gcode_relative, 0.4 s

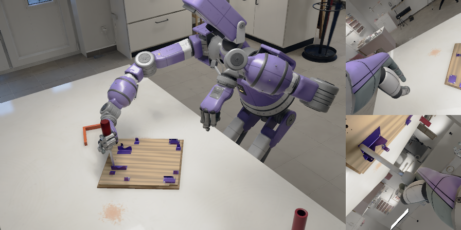R 762 -1 148, 92 38 -5, -38 92 -3, 0, tips 35 64 102, 20 41 64, 5 40 64, -10 38 58. L 470 331 319, 0 0 -100, -97 -25 0, 5, tips 15 -32 124, 15 -62 125, 7 -44 74, -10 -41 66. Base. Camera 1052 1084 983, -43 -72 -55, -84 54 -6

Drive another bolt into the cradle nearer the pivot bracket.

T1 G91 G1 X-0.1 Y0.6 Z4.0
T1 M100 (ring) -1.0 -0.2 -0.4
